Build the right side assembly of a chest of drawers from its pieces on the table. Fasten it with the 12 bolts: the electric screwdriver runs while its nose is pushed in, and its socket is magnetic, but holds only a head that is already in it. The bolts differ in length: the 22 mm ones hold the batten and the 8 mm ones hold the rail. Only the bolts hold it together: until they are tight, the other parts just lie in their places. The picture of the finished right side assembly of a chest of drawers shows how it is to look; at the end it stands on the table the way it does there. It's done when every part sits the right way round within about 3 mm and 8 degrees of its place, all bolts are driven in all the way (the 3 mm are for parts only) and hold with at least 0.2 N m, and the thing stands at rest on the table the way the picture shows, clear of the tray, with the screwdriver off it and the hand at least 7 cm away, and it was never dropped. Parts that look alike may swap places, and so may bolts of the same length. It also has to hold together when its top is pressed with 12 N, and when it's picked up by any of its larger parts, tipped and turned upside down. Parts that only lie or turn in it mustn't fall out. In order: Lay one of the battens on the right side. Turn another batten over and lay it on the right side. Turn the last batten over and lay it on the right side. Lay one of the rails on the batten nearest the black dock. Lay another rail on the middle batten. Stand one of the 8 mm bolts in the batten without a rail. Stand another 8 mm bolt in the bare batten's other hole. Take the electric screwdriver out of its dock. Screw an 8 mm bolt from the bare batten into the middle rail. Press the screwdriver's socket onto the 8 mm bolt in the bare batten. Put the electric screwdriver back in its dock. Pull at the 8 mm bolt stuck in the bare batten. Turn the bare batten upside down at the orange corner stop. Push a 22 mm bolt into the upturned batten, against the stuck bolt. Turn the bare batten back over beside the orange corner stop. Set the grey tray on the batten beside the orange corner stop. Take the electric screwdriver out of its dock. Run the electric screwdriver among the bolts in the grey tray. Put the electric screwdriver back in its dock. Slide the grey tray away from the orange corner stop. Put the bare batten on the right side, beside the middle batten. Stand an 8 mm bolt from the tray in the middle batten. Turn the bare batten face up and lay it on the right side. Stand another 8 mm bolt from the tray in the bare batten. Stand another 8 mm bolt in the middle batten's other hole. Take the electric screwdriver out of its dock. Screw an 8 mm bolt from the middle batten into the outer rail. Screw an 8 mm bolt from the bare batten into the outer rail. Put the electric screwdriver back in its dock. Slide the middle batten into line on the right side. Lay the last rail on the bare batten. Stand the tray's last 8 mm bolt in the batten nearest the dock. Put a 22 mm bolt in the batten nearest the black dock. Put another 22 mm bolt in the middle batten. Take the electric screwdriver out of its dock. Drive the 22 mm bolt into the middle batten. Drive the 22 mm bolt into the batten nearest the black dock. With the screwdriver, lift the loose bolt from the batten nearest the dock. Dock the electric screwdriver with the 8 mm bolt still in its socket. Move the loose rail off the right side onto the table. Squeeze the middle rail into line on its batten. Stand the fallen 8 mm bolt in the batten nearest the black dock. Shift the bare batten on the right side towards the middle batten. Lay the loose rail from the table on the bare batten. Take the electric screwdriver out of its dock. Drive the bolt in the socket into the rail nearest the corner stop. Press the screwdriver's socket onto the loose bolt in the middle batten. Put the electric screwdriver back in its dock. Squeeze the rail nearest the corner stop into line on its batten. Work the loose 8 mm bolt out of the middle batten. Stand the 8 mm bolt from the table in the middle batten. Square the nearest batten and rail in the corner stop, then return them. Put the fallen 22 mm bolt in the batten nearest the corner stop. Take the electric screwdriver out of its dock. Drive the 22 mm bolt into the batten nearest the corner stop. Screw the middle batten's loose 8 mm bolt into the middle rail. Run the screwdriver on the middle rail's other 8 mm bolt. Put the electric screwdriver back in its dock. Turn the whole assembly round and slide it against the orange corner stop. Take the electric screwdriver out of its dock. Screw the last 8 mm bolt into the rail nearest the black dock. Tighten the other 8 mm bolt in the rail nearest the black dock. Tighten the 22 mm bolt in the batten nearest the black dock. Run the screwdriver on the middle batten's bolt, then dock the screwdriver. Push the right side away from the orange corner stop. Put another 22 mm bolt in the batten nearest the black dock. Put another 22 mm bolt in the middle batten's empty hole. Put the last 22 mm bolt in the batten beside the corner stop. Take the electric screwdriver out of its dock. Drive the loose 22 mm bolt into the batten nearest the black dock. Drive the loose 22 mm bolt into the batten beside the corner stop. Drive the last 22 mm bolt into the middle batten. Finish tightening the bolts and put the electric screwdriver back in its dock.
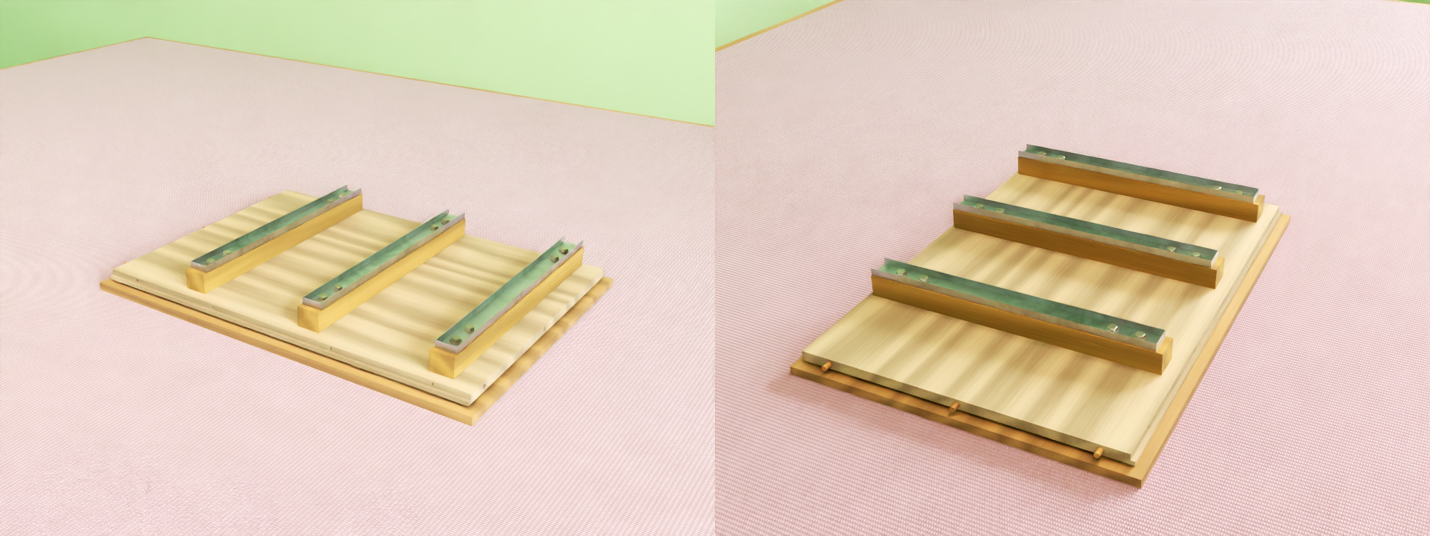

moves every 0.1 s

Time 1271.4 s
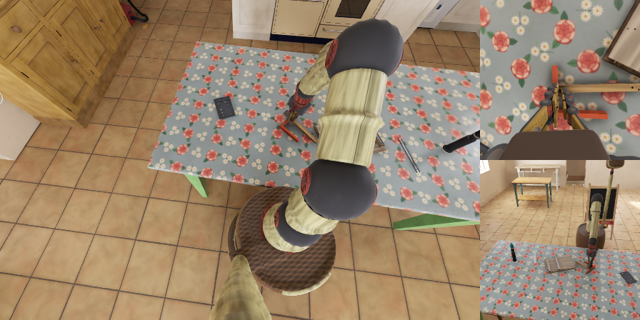C566 R570705402507597523568512428006e553556322

R498502498499504500500
R497502498499502501500
R498502498499498501500
R499502499500496500500
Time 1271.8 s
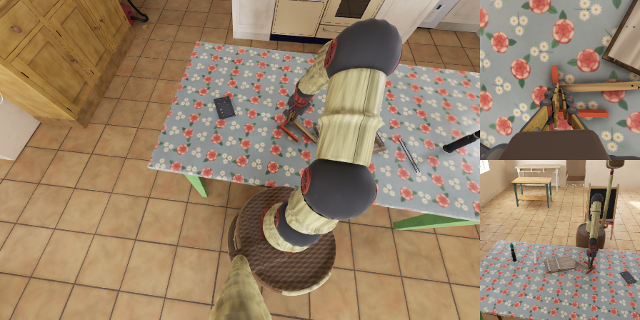C566 R570705402507597522567512427006e552556323

hold
R500503499500501500500
R500502498499504501500
R500502499
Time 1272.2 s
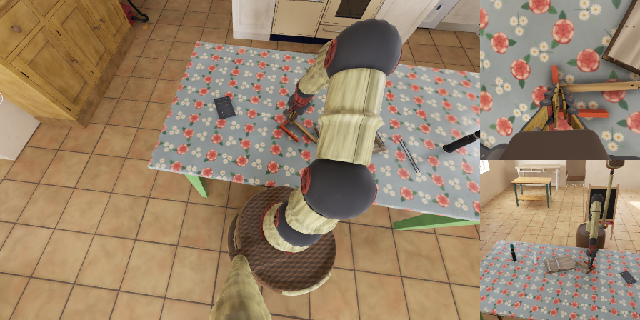C566 R570705403507597522566512426006e553556323

R500502499500499500500
R500502498500496500500
R500502498500497500500
R501502498500500500500
